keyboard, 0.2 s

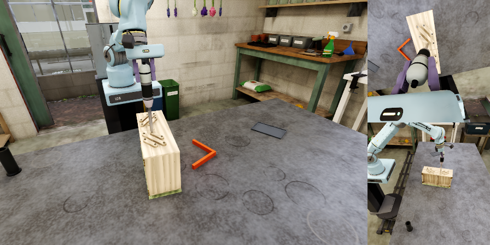R -130 155 559, 8 96 -26, -96 0 -29, 33. Base. Camera 521, -1 48 88, 100 2 0

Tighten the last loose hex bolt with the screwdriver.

> f2 x12
